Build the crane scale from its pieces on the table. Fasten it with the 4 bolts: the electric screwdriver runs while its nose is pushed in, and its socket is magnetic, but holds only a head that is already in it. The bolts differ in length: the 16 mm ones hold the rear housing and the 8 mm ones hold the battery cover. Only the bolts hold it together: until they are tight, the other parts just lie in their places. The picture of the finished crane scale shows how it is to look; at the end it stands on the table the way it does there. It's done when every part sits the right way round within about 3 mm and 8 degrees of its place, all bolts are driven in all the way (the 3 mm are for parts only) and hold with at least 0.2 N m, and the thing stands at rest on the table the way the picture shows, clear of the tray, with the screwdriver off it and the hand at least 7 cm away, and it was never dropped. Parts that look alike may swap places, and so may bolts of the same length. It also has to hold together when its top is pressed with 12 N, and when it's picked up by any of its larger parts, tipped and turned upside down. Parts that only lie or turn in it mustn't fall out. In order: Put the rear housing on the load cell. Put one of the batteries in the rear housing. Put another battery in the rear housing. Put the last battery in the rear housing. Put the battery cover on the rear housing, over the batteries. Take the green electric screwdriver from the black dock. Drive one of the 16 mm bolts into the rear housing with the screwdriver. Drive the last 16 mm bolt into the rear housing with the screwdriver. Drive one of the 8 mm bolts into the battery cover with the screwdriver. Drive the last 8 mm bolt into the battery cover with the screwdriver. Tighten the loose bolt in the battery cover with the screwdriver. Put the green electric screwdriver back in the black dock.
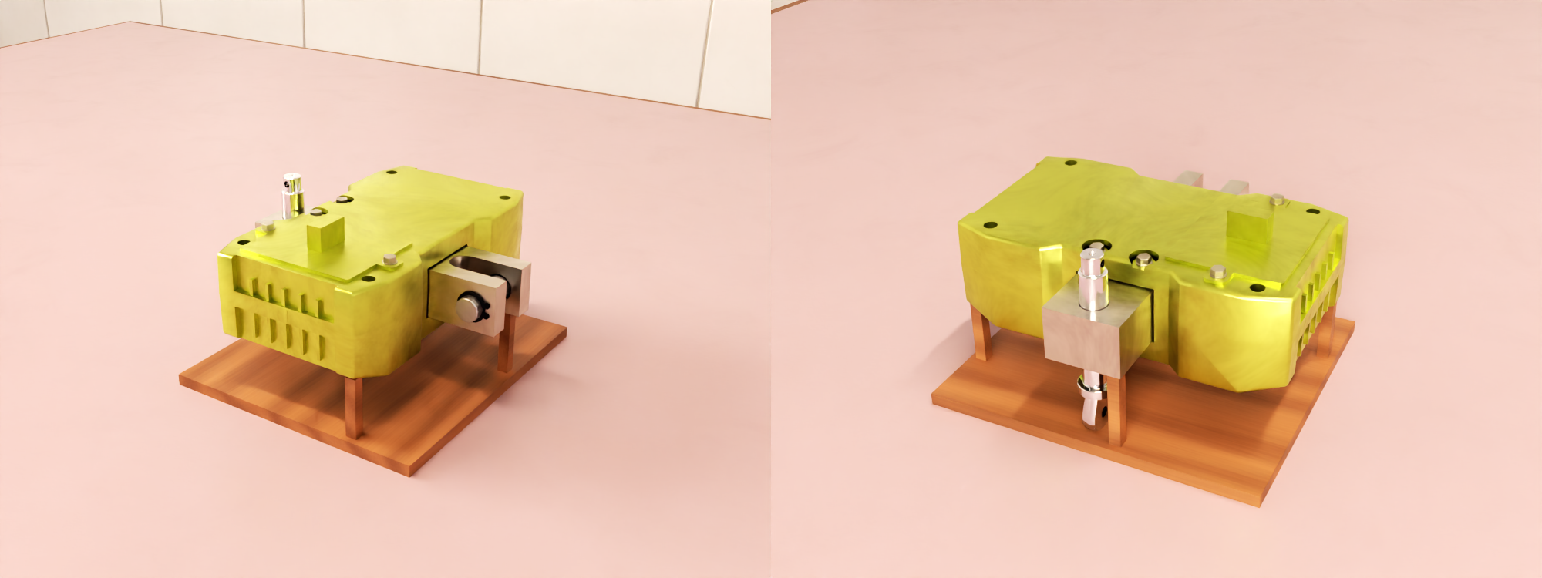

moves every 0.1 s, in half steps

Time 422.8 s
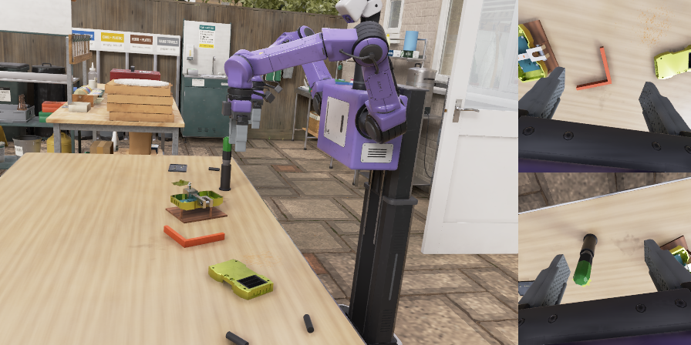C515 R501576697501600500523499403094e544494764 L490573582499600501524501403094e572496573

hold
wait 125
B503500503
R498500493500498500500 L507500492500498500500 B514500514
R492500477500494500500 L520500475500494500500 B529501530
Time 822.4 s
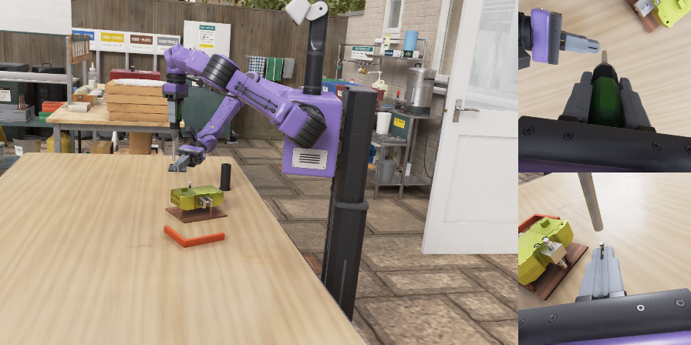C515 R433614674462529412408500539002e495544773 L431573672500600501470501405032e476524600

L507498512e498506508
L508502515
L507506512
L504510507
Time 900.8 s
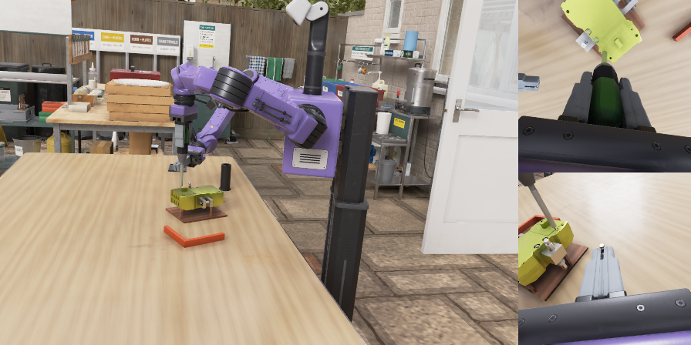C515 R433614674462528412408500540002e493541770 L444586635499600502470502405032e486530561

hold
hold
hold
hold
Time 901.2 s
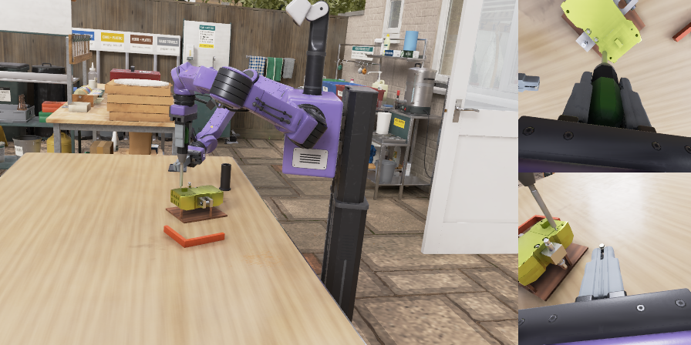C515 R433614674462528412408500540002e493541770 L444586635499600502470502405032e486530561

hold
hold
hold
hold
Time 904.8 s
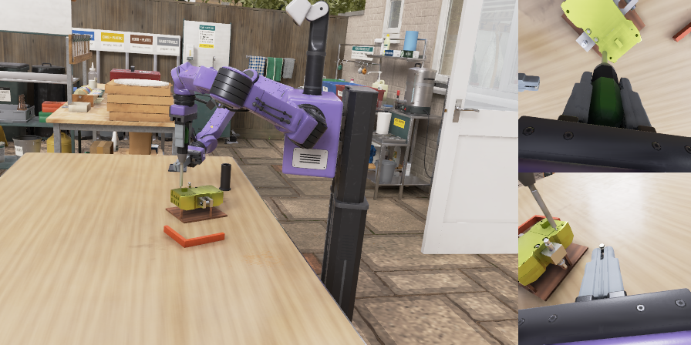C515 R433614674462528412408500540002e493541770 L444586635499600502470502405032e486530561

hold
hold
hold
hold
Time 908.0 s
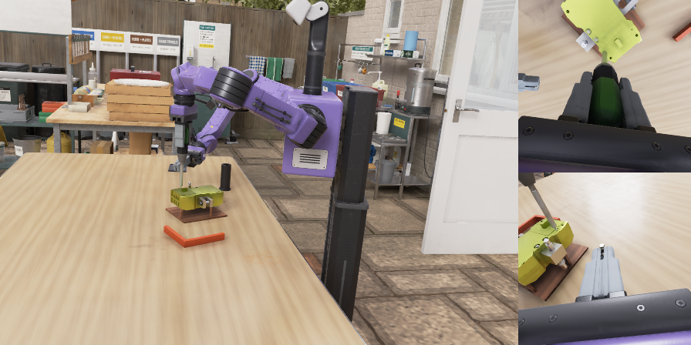C515 R433614674462528412408500540002e493541770 L444586635499600502470502405032e486530561

hold
hold
hold
hold
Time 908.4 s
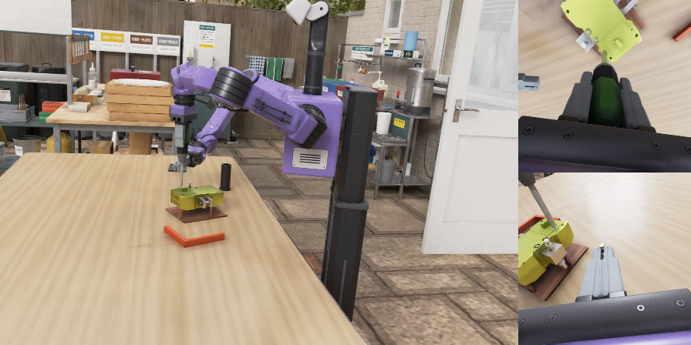C515 R433614674462528412408500540002e493541770 L444586635499600502470502405032e486530561

hold
hold
hold
L499504498
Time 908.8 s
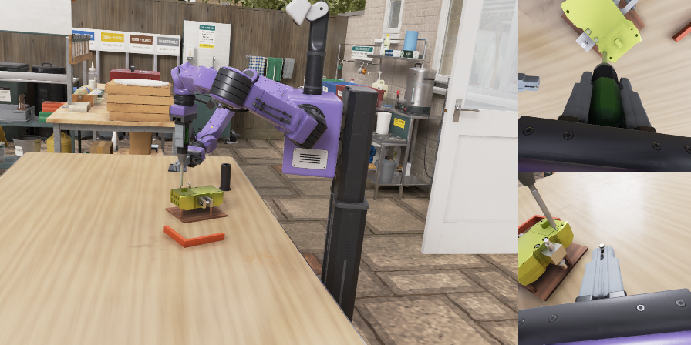C515 R433614674462528412408500540002e493541770 L444586635499600502470502405032e486530561

L499502498e498508499
Re499496496 L499498498
L499498498
L496496499
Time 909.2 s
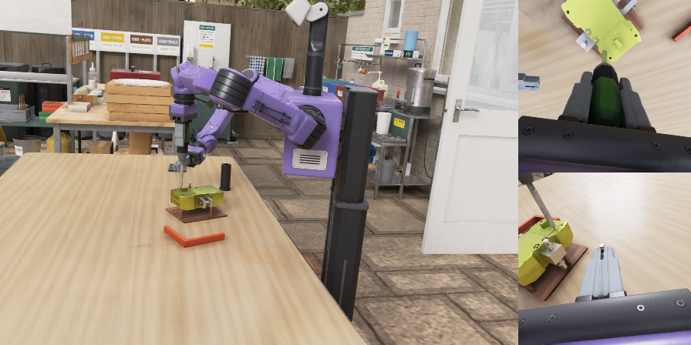C515 R432614674462528412408500540002e493541769 L444585635500600502470501405032e486531561

L496496499
hold
hold
hold
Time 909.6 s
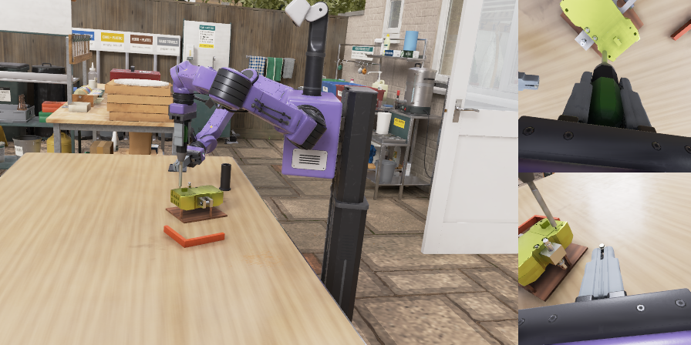C515 R432614674462528412408500540002e493541769 L444585635499600501470501405032e486530561

hold
L500496500
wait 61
L502500501
hold
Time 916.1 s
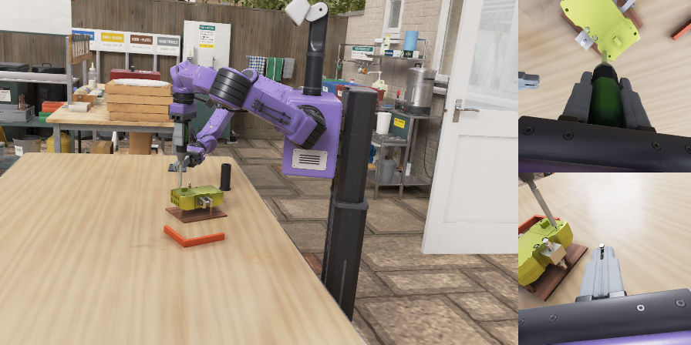C515 R432615674462528412408500540002e493541769 L443585635499600501470501405032e486530561

hold
L500500500
hold
L501502498
L502504499
hold
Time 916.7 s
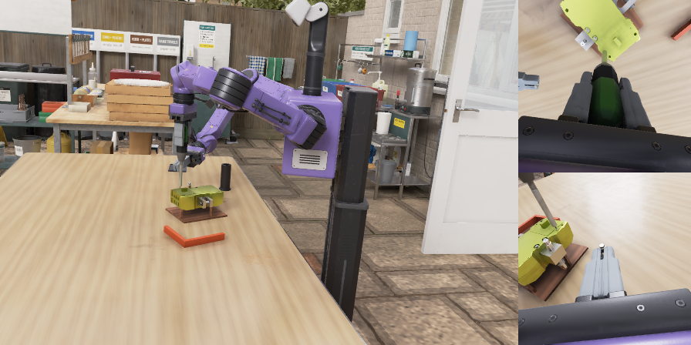C515 R432614674462528412408500540002e493541769 L444585635499600502470501405032e486530561

L500498500
hold
hold
hold
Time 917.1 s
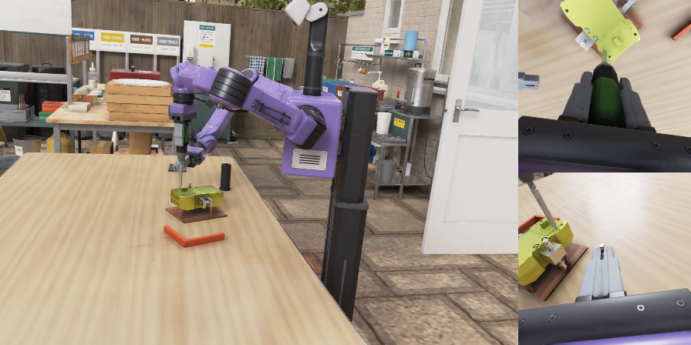C515 R432615674462528412408500540002e493541769 L444585635499600501470501405032e486530561

hold
hold
hold
hold
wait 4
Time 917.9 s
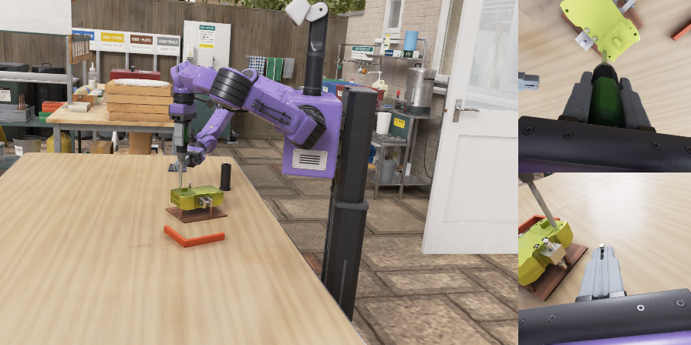C515 R432614674462528412408500540002e493541769 L444585635499600501470501405032e486530561

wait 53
L500496500
hold
hold
L500496500
hold
L500498500
L500500500
L500502500
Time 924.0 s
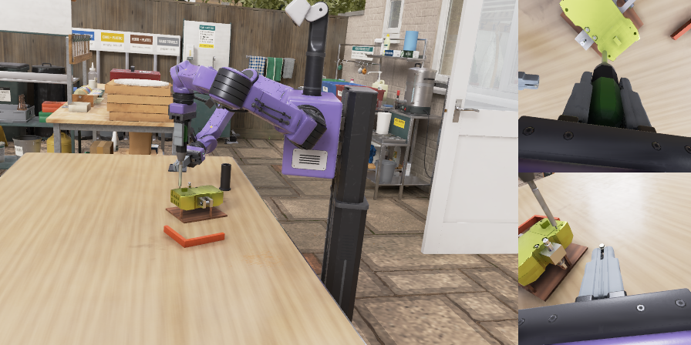C515 R432615674462528412408500540002e493541769 L443585635499600501470501405032e486530561

hold
hold
L500500500
hold
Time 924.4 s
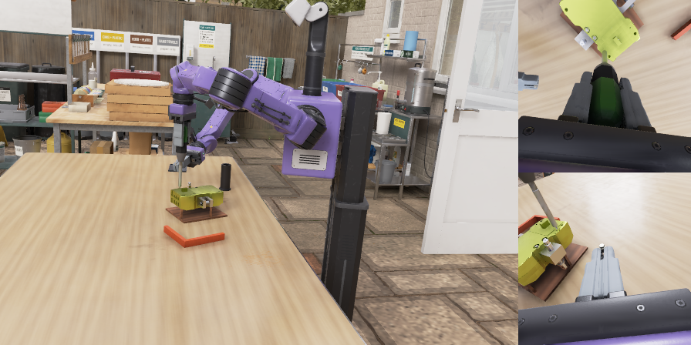C515 R432615674462528412408500540002e493541769 L443586635499600501470501405032e486530561

L502502501
L502502501
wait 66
L500500500
hold
hold
hold
hold
hold
hold
hold
hold
L500502500
L500506500
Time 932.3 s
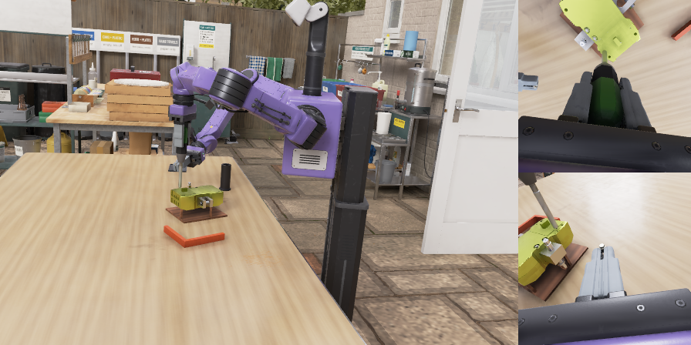C515 R432614674462528412408500540002e493541769 L443586635499600501470501405032e485530561

L500508500
L500510500
hold
hold
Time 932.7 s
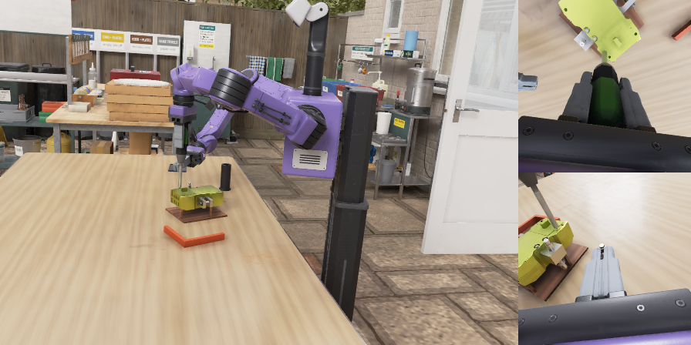C515 R432614674462528412408500540002e493541769 L443587635499600501470501405032e485531561

hold
hold
hold
hold
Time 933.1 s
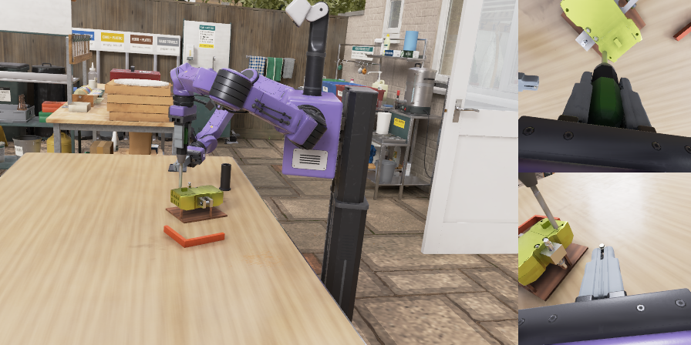C515 R433614674462528412408500540002e493541769 L444587635499600502470502405032e485531561

hold
hold
hold
hold
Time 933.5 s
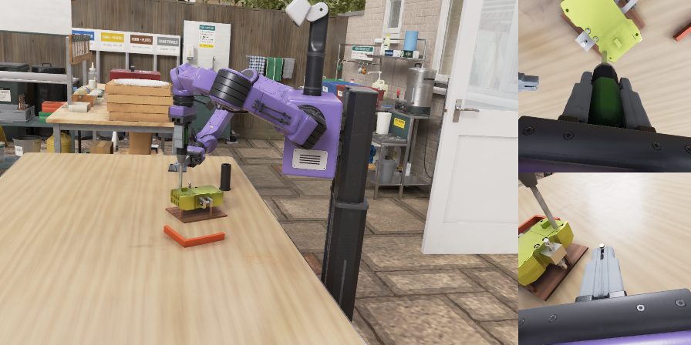C515 R433614674462528412408500540002e493541769 L444587635499600502470502405032e485531561

hold
hold
hold
hold
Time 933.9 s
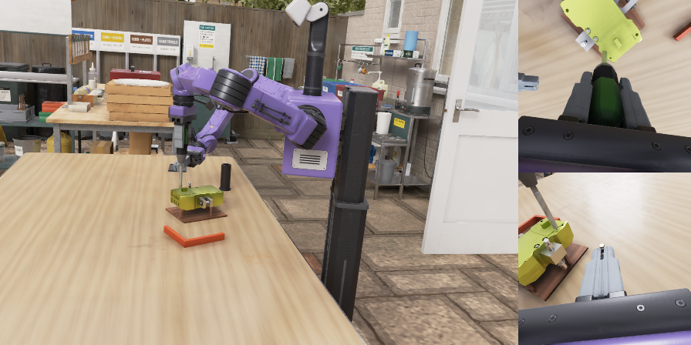C515 R432614674462528412408500540002e493541769 L444587635499600502470502405032e485531561

hold
hold
hold
hold
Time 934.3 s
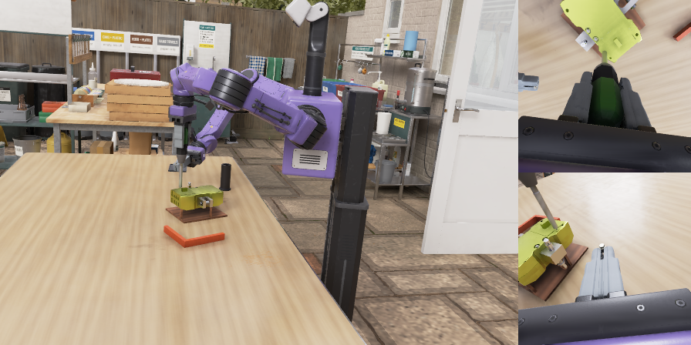C515 R432614674462528412408500540002e493541769 L444587635499600502470502405032e485531561

L497506497
hold
hold
L499508498
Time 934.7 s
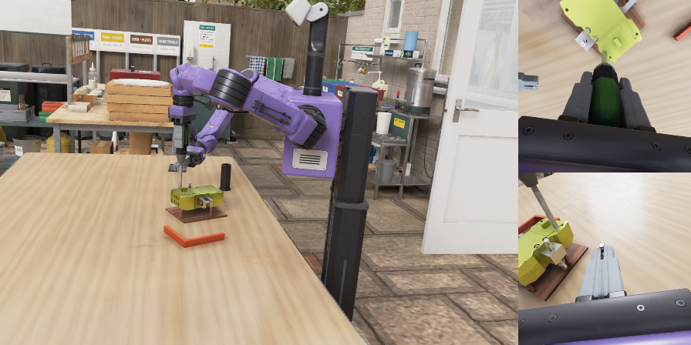C515 R432614674462528412408500540002e493541769 L443587635499600502470502405032e485531561

L501506498
hold
L501506498
hold
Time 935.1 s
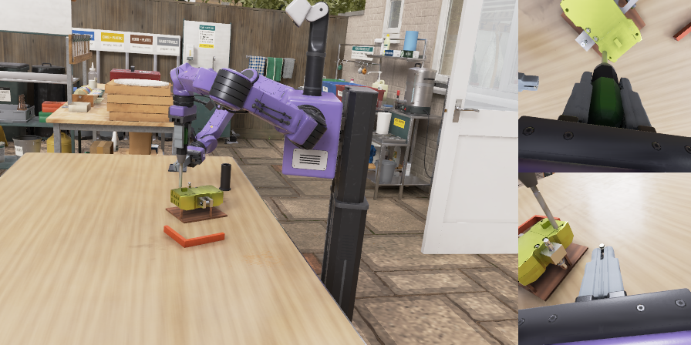C515 R433614674462528412408500540002e493541769 L444587635499600502470502405032e485531561

hold
hold
hold
hold
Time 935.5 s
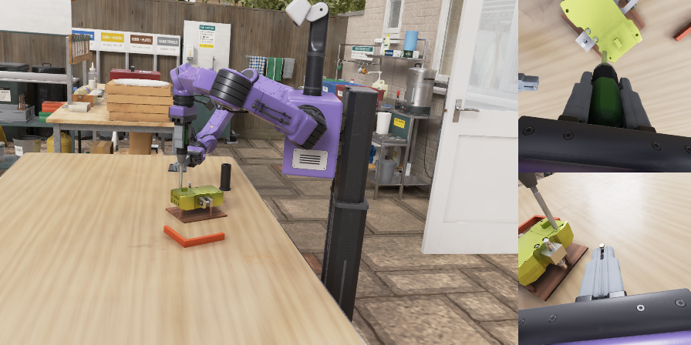C515 R433614674462528412408500540002e493541769 L444587635499600502470502405032e485531561

hold
hold
hold
hold
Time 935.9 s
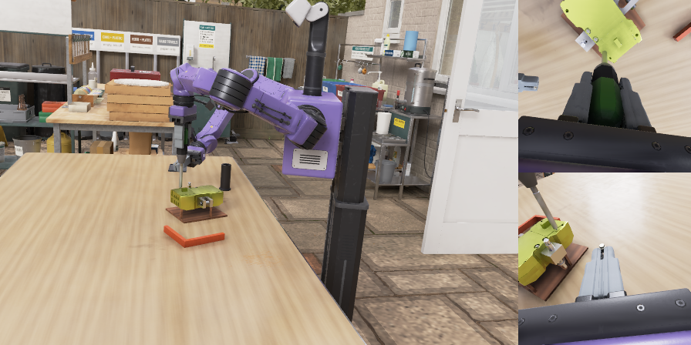C515 R433614674462528412408500540002e493541769 L444587635499600502470502405032e485531561

hold
hold
hold
hold
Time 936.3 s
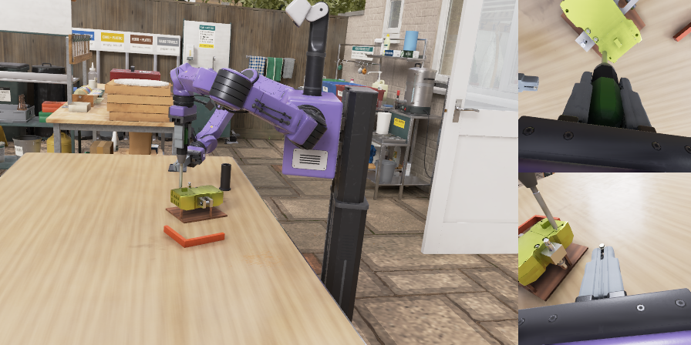C515 R433614674462528412408500540002e493541769 L444587635499600502470502405032e485531561

hold
hold
hold
hold
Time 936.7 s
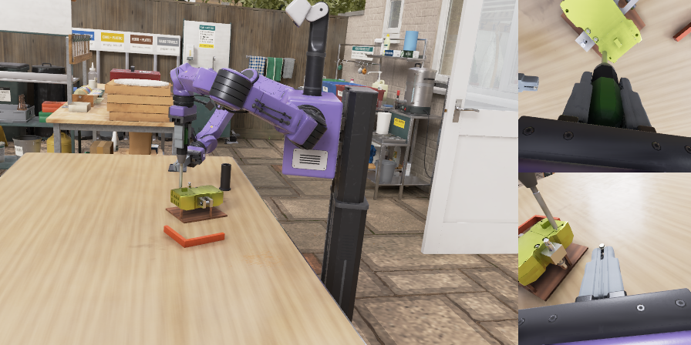C515 R433614674462528412408500540002e493541769 L444587635499600502470502405032e485531561

hold
hold
hold
hold
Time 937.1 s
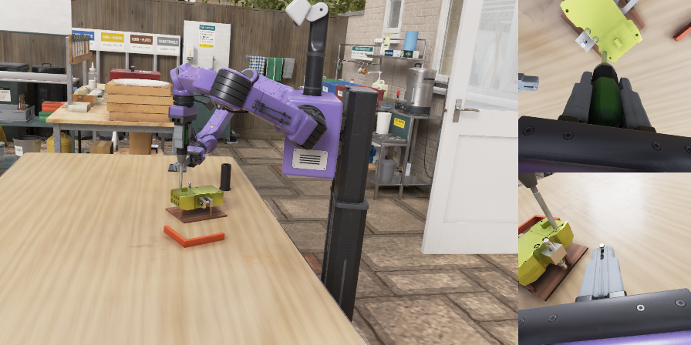C515 R433614674462528412408500540002e493541769 L444587635499600502470502405032e485531561

hold
hold
L498508499
hold
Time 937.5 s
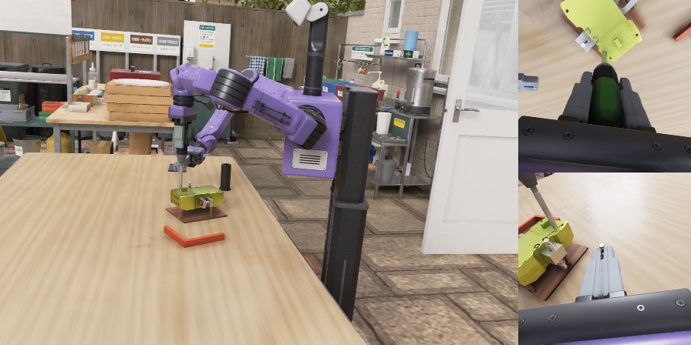C515 R433614674462528412408500540002e493541769 L444587635499600502470502405032e485531561

hold
L497506497
hold
hold
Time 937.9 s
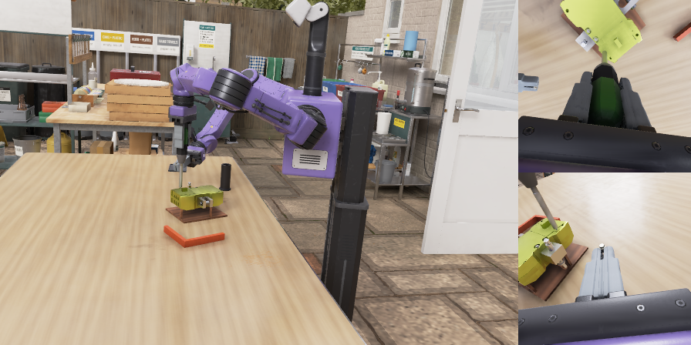C515 R433614674462528412408500540002e493541769 L444587635500600502470502405032e485531561

L499506498
hold
hold
hold
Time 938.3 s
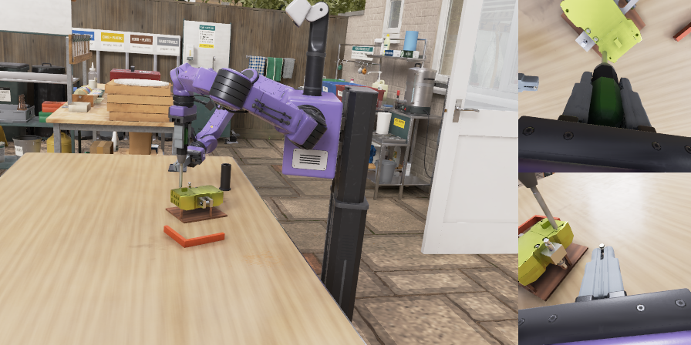C515 R433614674462528412408500540002e493541769 L444587635499600502470502405032e485531561

hold
hold
hold
hold
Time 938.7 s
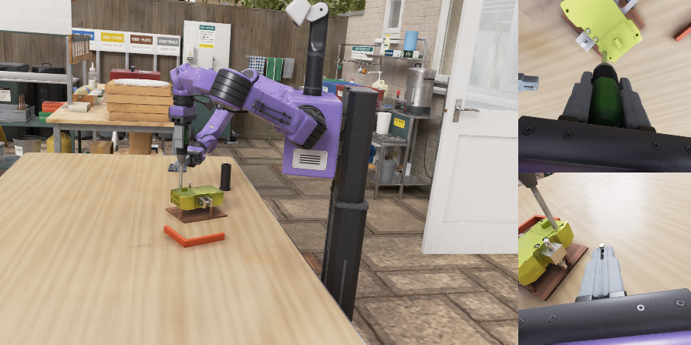C515 R433614674462528412408500540002e493541769 L444587635499600502470502405032e485531561

hold
hold
hold
hold
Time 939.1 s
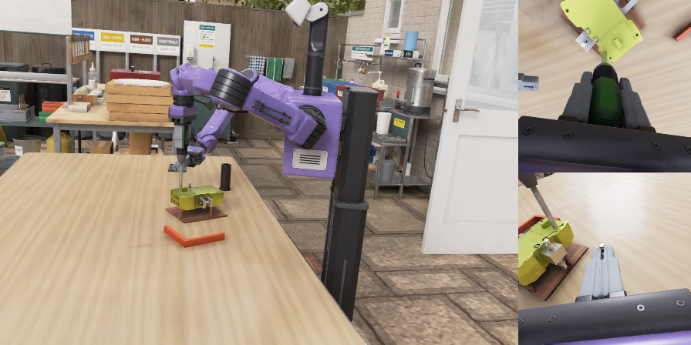C515 R433614674462528412408500540002e493541769 L444587635499600502470502405032e485531561

hold
hold
hold
hold
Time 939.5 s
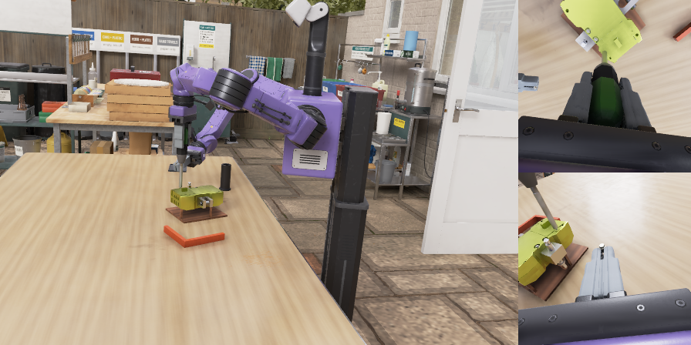C515 R433614674462528412408500540002e493541769 L444587635499600502470502405032e485531561

hold
hold
hold
hold
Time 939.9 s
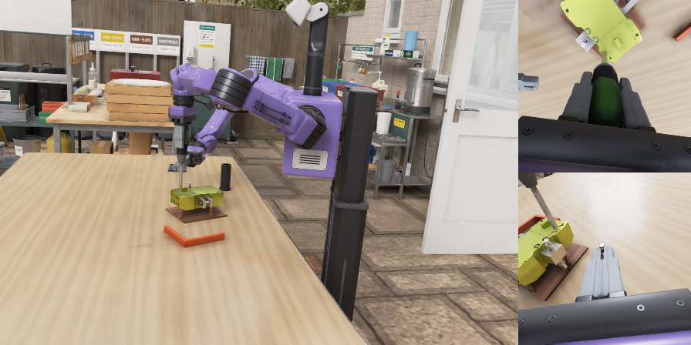C515 R433614674462528412408500540002e493541769 L444587635499600502470502405032e485531561

hold
hold
hold
hold
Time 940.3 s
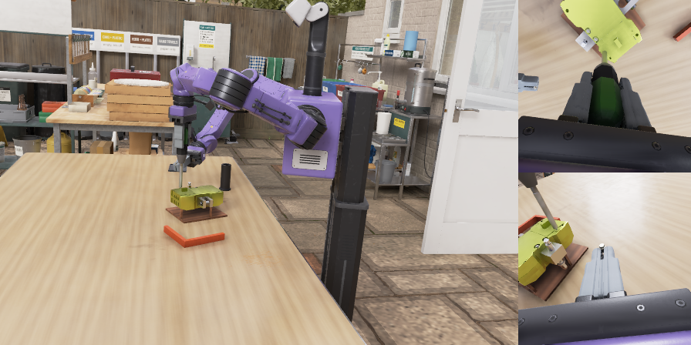C515 R433614674462528412408500540002e493541769 L444587635499600502470502405032e485531561

hold
hold
hold
hold
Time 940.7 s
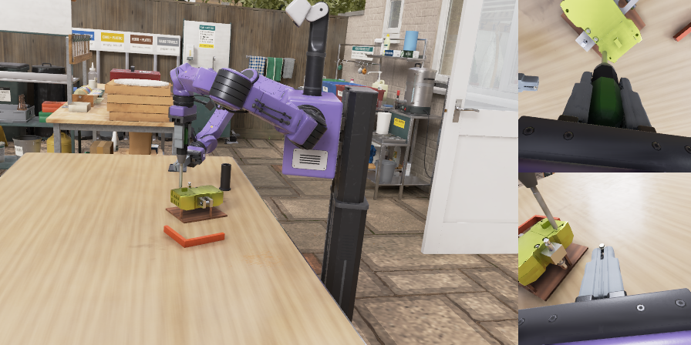C515 R433614674462528412408500540002e493541769 L444587635499600502470502405032e485531561

hold
hold
hold
hold
